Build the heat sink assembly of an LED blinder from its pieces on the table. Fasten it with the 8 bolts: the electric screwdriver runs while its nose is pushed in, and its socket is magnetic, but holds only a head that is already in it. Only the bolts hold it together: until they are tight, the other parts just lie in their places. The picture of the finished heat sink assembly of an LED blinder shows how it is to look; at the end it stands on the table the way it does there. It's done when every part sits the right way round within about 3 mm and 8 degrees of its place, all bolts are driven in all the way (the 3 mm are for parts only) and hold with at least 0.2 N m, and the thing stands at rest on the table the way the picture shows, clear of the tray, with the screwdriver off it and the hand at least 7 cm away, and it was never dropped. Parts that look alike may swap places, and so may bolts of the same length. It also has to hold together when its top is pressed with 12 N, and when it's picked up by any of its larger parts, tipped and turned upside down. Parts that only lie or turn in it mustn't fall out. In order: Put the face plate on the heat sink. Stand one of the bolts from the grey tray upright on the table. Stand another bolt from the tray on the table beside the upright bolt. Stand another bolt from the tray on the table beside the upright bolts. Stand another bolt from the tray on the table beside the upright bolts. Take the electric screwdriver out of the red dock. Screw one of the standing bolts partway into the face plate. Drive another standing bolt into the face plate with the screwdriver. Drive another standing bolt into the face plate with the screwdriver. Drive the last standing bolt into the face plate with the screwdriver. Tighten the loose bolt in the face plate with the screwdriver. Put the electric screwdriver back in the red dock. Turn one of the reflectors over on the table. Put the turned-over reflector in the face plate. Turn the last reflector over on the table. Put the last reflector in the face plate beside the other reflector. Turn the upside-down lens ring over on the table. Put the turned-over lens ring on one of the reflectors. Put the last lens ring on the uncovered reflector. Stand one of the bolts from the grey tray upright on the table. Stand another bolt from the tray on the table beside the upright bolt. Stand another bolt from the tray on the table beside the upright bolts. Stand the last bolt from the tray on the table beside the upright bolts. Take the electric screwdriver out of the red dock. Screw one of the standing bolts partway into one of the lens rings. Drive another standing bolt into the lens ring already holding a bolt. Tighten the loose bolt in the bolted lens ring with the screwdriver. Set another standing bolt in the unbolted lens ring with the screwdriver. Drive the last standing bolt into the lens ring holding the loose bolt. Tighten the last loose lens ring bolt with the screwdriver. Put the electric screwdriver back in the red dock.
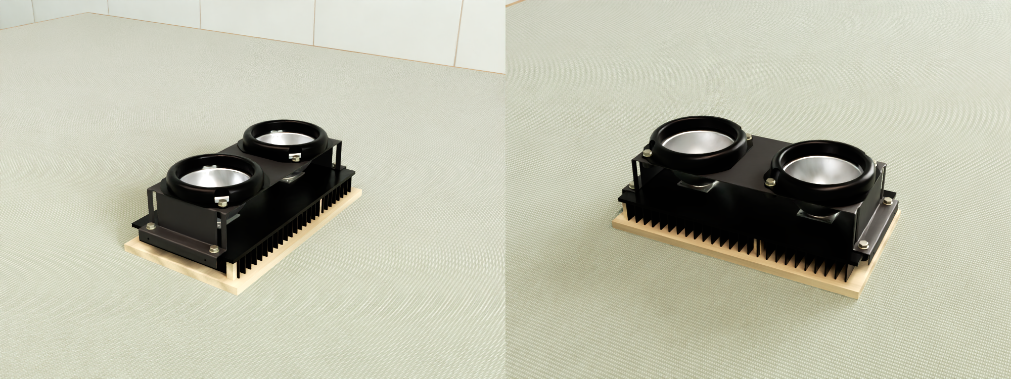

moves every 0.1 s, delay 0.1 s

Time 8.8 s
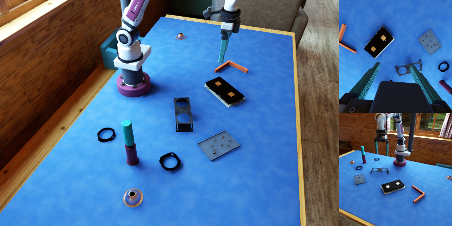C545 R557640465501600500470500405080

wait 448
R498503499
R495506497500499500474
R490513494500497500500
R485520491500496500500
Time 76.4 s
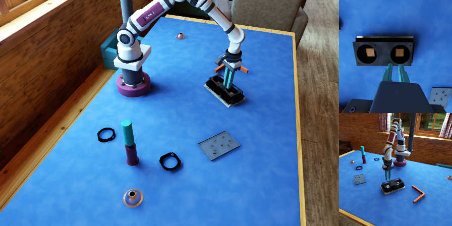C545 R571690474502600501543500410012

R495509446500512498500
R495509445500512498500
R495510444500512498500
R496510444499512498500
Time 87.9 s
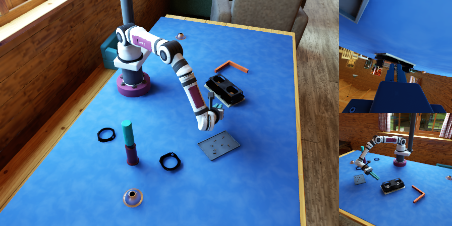C545 R562699457536541584407510535006

R498509507509503506500
R499511504505502503500
R500511502
R500509500
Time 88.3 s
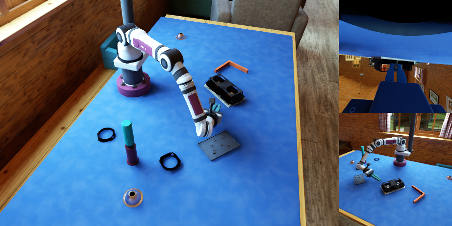C545 R561703459536535587408501538006

R500505499
hold
R500501500
hold
hold
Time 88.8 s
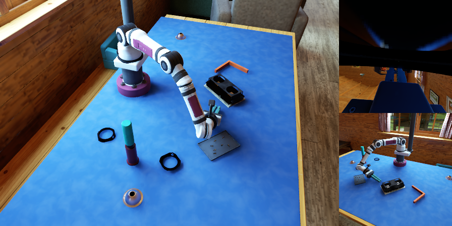C545 R561705459536535586408501538006

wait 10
R500501500
R500502500
R499502500
R500502500
hold
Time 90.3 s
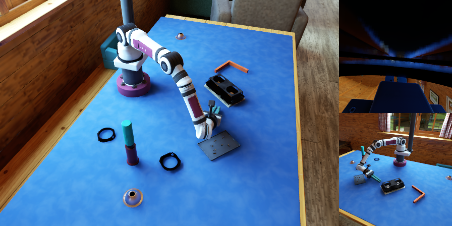C545 R561705459536535586408501538006

R500501500500500501515
R500501500500500500506
hold
hold
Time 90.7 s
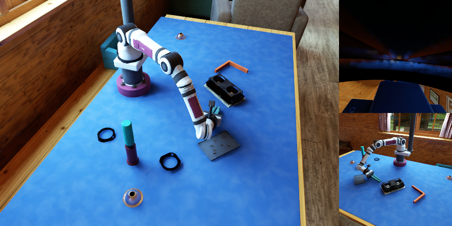C545 R561706459536535587407501538015

hold
hold
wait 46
R500498500
R500495500
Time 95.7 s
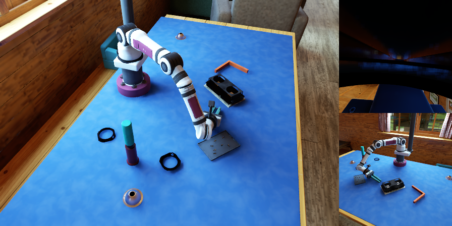C545 R561705459536535587407501538012

R500492498
R499490496
R498491493498498500500
R498494490494496500500
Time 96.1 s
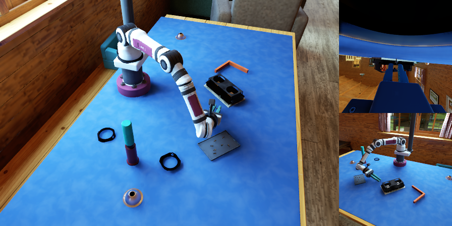C545 R561702458535536586407501537012

R500497486490494500500
R502500481485492500500
R502501476480489499500
R502502471477487498500
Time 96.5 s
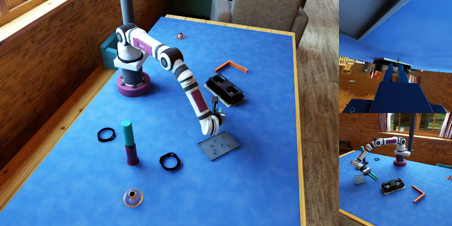C545 R561701450525553581404508525012

R502501468475486498500
R502501467474486499500
R503500467474486499500
R503500465474486499500
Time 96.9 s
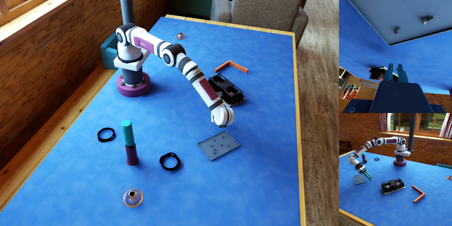C545 R562702437512578561401515501012

R503500464473485499500
R504500464473485498500
R504499464473486498500
R505498465474486499500
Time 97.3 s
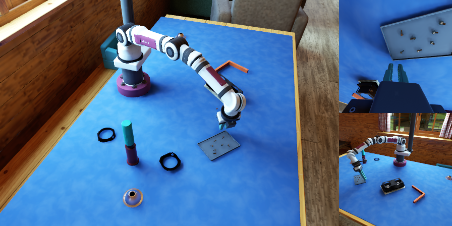C545 R563702422505595529404513475012

R504497467475487499500
R504498470477488499500
R504499476482490499500
R504502482486492499500
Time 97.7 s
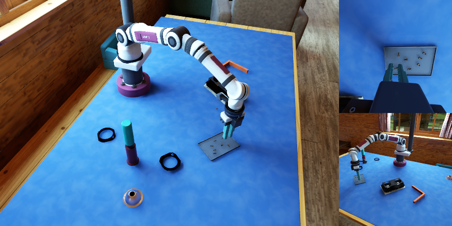C545 R565701409504600500410503456012

R503508490491496500500
R501512496496498500500
R500511498
R500507499
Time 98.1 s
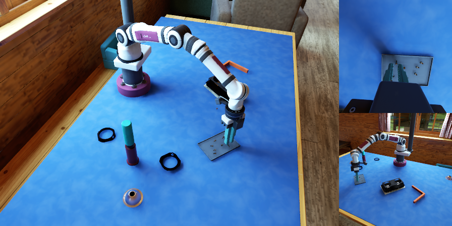C545 R565705406504600492412500452012

hold
hold
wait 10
R499501500
R499502499
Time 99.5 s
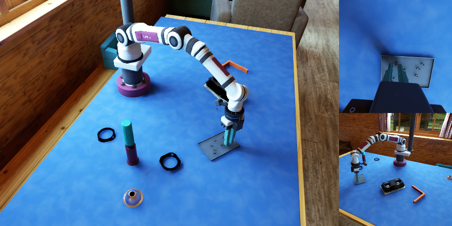C545 R565706406504600492412500452012

R499503499499500500500
R500504499
R500503500
R500503500
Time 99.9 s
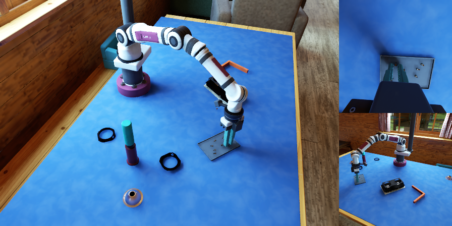C545 R565707406504600491412499452012

R500502500
R500502500
R500502500
R500500500
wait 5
R500500500500500500488
hold
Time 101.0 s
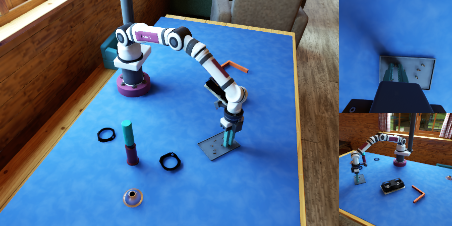C545 R565708406504600491412499452012

hold
hold
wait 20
R500498500
R500494500
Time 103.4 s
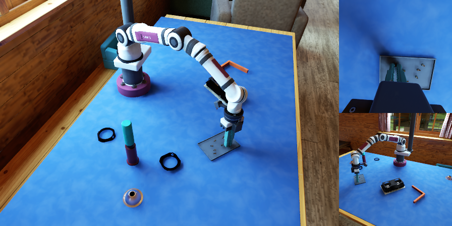C545 R565708406504600491412499452006

R500490501501500500500
R500487503503502500500
R499486507506504500500
R497489513510506500500
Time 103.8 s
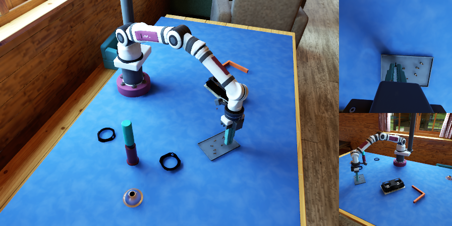C545 R565703407504600493411501454006

R496491519515509500500
R495492526521512501500
R494492531525513501500
R495494533526514501500
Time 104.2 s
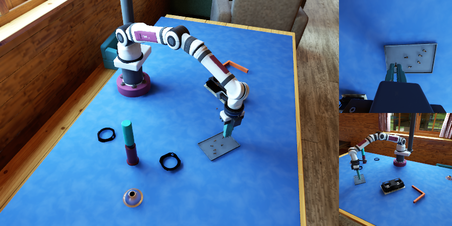C545 R563699416504599516406509468006

R495495533527516500500
R494497533527516500500
R494497532527515500500
R495499531527515501500
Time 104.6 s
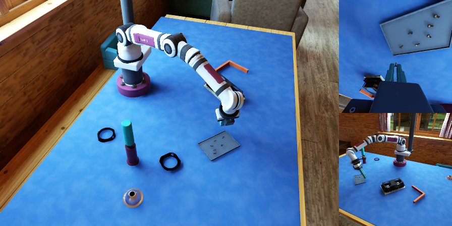C545 R561697429512586549402516494006

R496500531528516501500
R496502531528516501500
R496503529527515500500
R496506528525514500500
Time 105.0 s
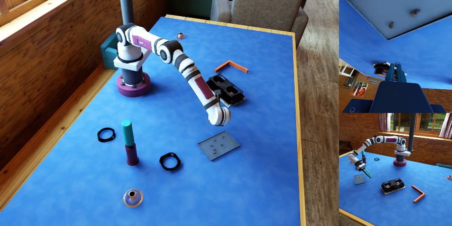C545 R560697442525562574403512522006

R496509525522513501500
R497510520518511501500
R498511514513508500500
R498512508508504500500
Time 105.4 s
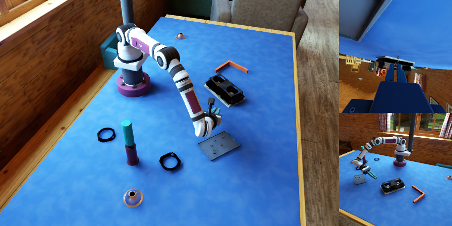C545 R559700451538539584409502541006

R499512504
R500510502501501500500
R500507500
hold
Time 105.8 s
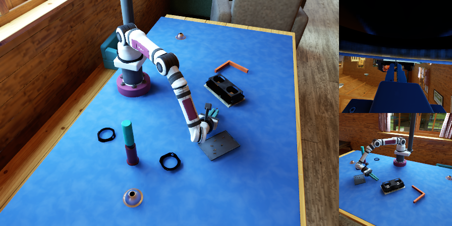C545 R558705453541535584410500544006

hold
hold
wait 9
R500501500
hold
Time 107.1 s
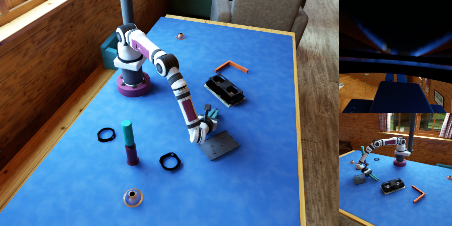C545 R558705452541535584410500544006

R500501500
R500501500500500500514
R500500500500500500506
hold
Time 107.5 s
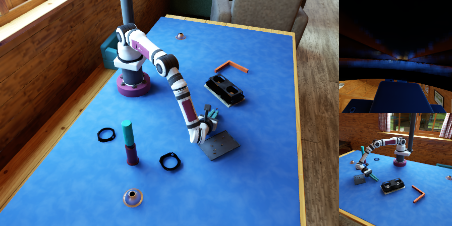C545 R558705452541535584410500544008

hold
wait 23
R500499500
R500497500
R500494499
